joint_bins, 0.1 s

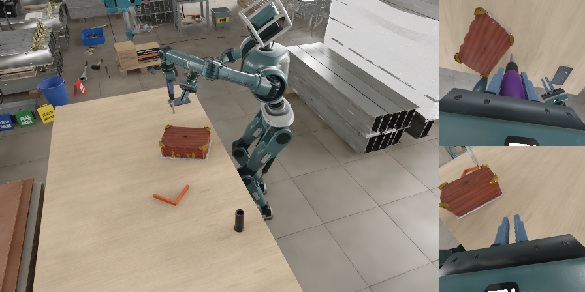R joints 34 56 -50 101 -80 34 -46, 510 -167 130, 45 74 -50, 85 -52 -1, 12. L joints 115 10 -111 62 -61 88 -117, 551 54 330, 0 0 -100, 27 -96 0, 35. Torso joints 401. Base. Camera 375 1562 1185, -4 -76 -65, -100 7 -2

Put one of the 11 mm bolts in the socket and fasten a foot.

138 132 122 131 100 143 168 28 126 134 126 124 126 129 130 0 128 128 128 128
